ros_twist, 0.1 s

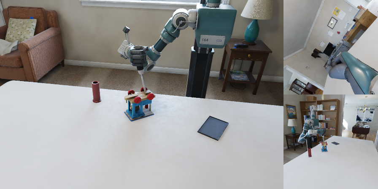R 484 -289 321, 34 93 15, 94 -35 4, 0, tips 35 65 102, 20 41 65, 5 39 66, -9 33 65, -22 30 65. Base. Camera 1398 -189 662, -85 -13 -51, -16 99 1

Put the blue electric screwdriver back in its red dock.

twist: {linear: {x: -0.033, y: -0.070, z: 0.005}, angular: {x: 0.33, y: -0.15, z: 0.01}}
gripper: {position: 0.000}
thumb: {thumb_x: 0.000, thumb_y: 0.000, thumb_z: 0.000}
index: {index_x: 0.000, index_y: 0.000, index_z: 0.000}
middle: {middle_x: 0.000, middle_y: 0.000, middle_z: 0.000}
ring: {ring_x: 0.000, ring_y: 0.000, ring_z: 0.000}
little: {little_x: 0.000, little_y: 0.000, little_z: 0.000}
cmd_vel: {linear: {x: 0.000, y: 0.000}, angular: {z: 0.00}}
